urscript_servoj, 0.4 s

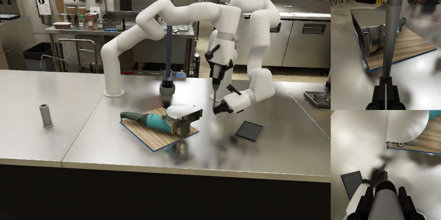R joints 83 56 -60 39 36 100 91, 388 234 280, 14 -12 -98, -68 -73 -1, 38. L joints -27 9 0 153 71 74 -157, 378 264 92, 22 -91 -36, -96 -26 7, 2. Camera 1468 48 674, -88 -3 -48, -5 100 3
servoj([1.4566, 0.9764, -1.0478, 0.6814, 0.6270, 1.7466, 1.5903]) # right
rq_move(147) # right
servoj([-0.4646, 0.1562, -0.0073, 2.6675, 1.2321, 1.2943, -2.7455]) # left
rq_move(249) # left

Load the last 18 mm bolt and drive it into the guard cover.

servoj([1.6599, 0.8076, -1.0478, 1.0873, 0.5533, 1.4287, 0.7774]) # right
rq_move(255) # right
servoj([-0.4658, 0.1572, -0.0082, 2.6666, 1.2305, 1.2981, -2.7459]) # left
rq_move(255) # left
